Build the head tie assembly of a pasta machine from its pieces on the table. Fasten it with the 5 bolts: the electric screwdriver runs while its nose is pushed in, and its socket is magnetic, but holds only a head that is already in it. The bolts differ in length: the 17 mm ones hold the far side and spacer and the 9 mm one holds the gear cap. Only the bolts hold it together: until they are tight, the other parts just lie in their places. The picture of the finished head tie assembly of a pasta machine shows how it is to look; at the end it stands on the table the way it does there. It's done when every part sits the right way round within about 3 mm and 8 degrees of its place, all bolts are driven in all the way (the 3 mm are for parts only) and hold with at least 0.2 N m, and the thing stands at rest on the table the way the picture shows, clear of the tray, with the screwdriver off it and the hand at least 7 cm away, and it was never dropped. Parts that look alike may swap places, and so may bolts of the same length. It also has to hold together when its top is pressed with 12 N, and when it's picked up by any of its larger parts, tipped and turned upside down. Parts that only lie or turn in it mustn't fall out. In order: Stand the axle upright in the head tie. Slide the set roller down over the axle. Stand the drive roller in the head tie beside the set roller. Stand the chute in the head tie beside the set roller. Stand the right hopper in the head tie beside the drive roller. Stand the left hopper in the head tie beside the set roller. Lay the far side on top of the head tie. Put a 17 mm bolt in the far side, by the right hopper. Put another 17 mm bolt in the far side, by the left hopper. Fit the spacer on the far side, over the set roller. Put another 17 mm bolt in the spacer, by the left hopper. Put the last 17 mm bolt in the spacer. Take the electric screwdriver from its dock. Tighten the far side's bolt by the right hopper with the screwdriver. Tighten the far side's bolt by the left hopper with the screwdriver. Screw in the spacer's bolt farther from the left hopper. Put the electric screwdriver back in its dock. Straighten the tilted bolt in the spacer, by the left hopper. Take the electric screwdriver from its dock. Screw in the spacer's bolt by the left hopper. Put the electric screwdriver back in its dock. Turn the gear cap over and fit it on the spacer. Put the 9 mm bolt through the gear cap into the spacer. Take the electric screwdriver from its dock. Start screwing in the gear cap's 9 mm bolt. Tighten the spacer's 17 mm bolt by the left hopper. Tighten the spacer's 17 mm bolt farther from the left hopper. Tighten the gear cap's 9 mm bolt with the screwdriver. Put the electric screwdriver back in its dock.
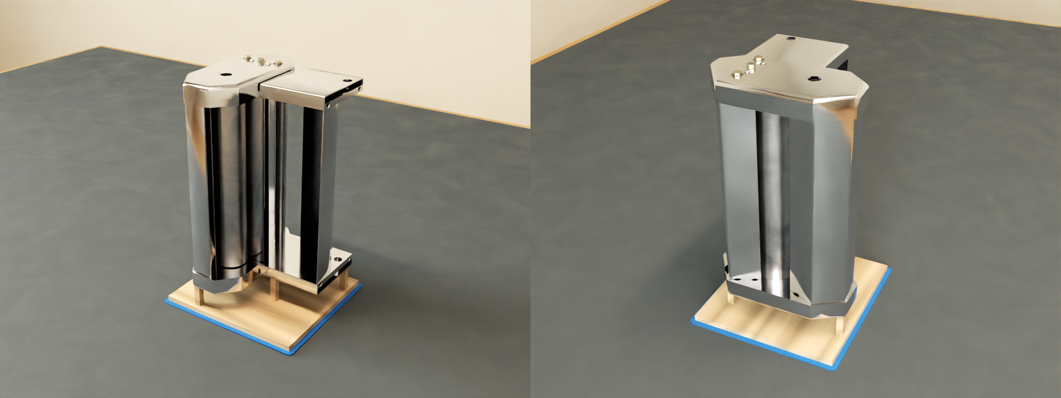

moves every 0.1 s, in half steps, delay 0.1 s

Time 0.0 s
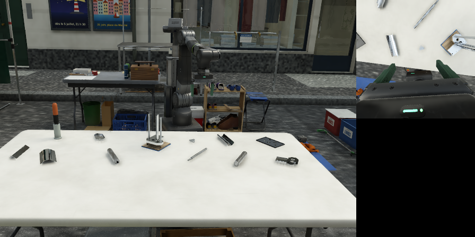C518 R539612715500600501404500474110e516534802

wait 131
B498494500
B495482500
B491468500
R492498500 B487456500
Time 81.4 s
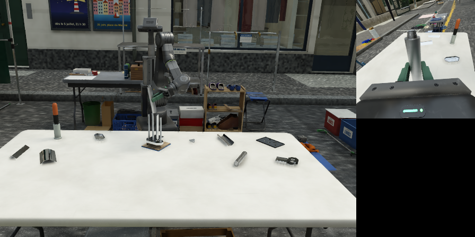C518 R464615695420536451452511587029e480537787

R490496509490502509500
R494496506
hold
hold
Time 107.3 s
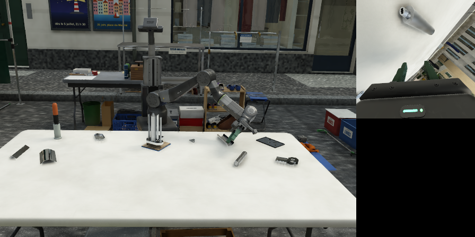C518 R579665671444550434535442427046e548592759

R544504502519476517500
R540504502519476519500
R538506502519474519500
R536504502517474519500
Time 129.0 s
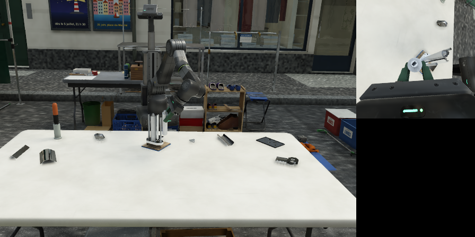C518 R484635669443581517477465591029e499545739

R469490510486534503500
R469490510486534503500
R469490512488534505500
R469492512490534505500
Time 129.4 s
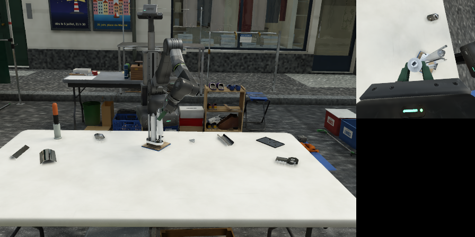C518 R477633671447581523503475597029e495543738

R473494512488534505500
R473492512488534505500
R475492513488534507500
R477492515490534507500
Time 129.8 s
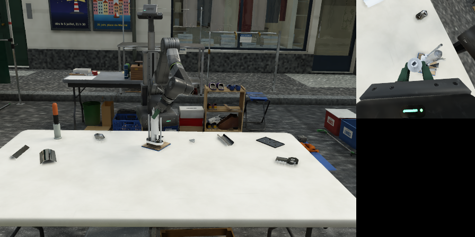C518 R471632673450582529529483594029e491543738

R481494515490534507500
R483494515490534507500
R489496517490534507500
R493496518490532507500
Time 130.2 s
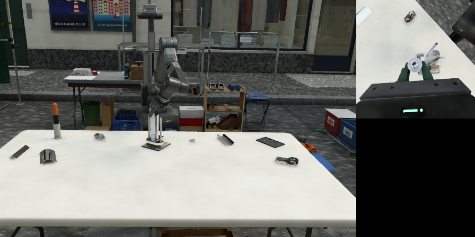C518 R467631677455582536555493583029e487542738

R501498520492528506500
R507498524494522506500
R514500529496514504500
R518502533
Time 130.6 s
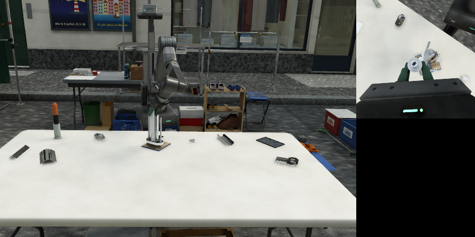C518 R467632681458582540568499573029e486541739

R513500523
R505498510
hold
R500498502
hold
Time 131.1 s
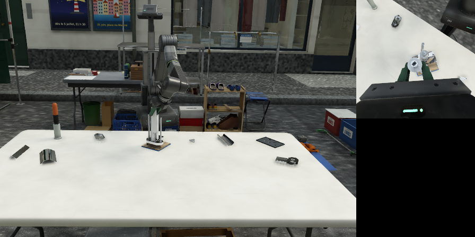C518 R470632684458582540569500572029e487539741

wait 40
R502498508
R511498519
R518502529
R520510533
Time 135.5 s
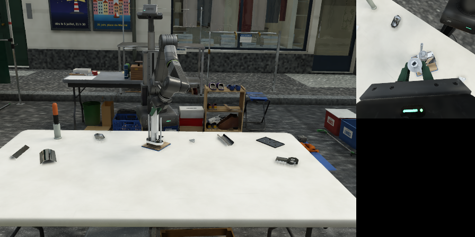C518 R471632686458582540569500572029e488538742

R516520529
R509530520
R505538512
R502540506
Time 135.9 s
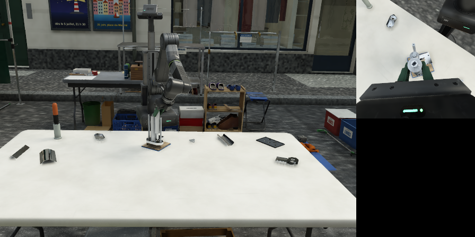C518 R474638692458582540569500572029e490538743

R502536504
R500528504
R500518502
hold
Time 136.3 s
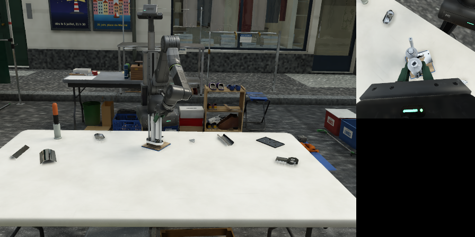C518 R474645693458582540569500572029e491540741

hold
hold
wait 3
R498498502
R498500502502500502500
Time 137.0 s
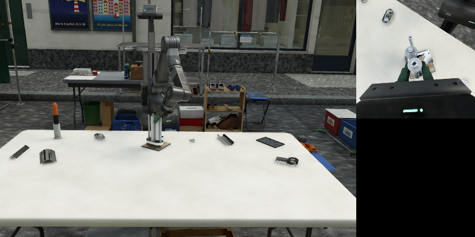C518 R474646692458582540569500572029e491540740

R500500502
R500502500
R500502502
hold
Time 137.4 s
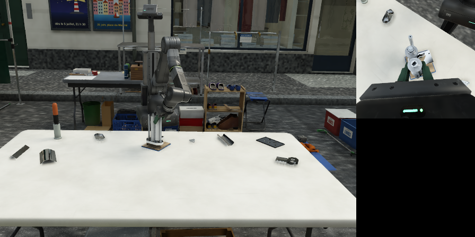C518 R474647692458581541569500572029e491541740

R500500502
hold
R498502502
R500502502
